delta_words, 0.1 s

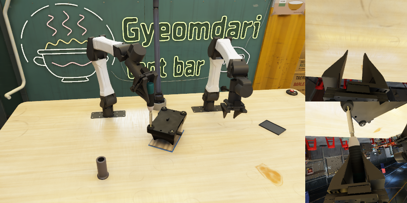R -7 510 914, 56 57 -61, 74 0 68, 31. L 377 640 986, -1 99 -16, 100 0 -2, 45. Camera 761, 0 49 87, 100 -1 0

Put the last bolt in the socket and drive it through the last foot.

R down 1 tipaway 0 close 11 L right 0 tipaway 0
